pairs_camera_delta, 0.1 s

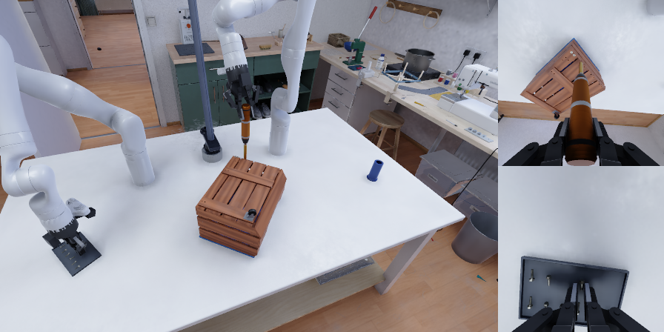R -565 273 864, -2 77 64, 87 34 -37, 8. L -11 -188 898, 21 95 24, 88 -29 38, 31. Camera 807, 3 -77 -64

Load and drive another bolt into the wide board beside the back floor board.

R: position x=+0 y=+1 z=+1 rotation rx=-0.1 ry=+0.3 rz=-0.4 grip=-5 | L: position x=+0 y=+2 z=+2 rotation rx=+0.6 ry=+0.0 rz=+0.0 grip=-30
